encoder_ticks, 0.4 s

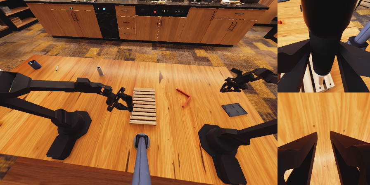R joints -25 1 112 18 70 -30, 387 -557 116, 9 28 -96, 1 96 28, 17. L joints 57 -11 134 90 45 66, 143 77 196, -27 -89 -38, -96 29 0, 29. Camera -87 8 659, 58 6 -81, 11 -99 0
1764,2056,3324,2253,2845,1704,17,2696,1919,3570,3075,2561,2797,29

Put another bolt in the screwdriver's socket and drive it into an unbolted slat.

1669,2101,3290,2119,2812,1564,17,2696,1919,3570,3072,2561,2801,24
